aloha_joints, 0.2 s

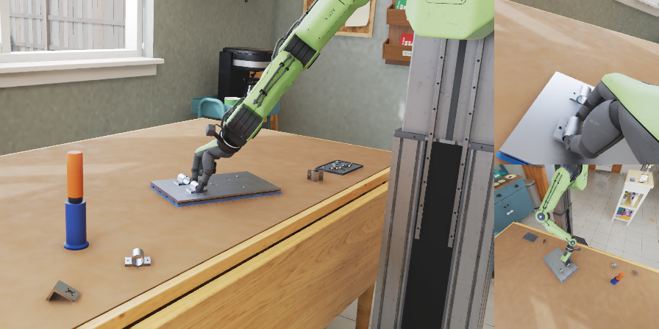R joints -33 43 93 -75 143, 195 -538 31, 21 -15 -97, -47 -88 3, 5, tips 16 32 124, 16 60 126, 7 45 63, -10 43 56. Torso joints 818. Base. Camera 1346 330 466, -82 -52 -25, -54 84 5
[-0.583, 0.752, 1.622, -1.301, 2.488, 0.05, 0.016, 0.032, 0.124, 0.016, 0.060, 0.126, 0.007, 0.045, 0.063, -0.010, 0.043, 0.056, 0.818, 0.000, 0.000, 0.000]

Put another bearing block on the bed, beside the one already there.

[-0.591, 0.751, 1.602, -1.261, 2.490, 0.00, 0.017, 0.044, 0.120, 0.018, 0.045, 0.120, 0.007, 0.045, 0.063, -0.010, 0.043, 0.056, 0.818, 0.000, 0.000, 0.000]
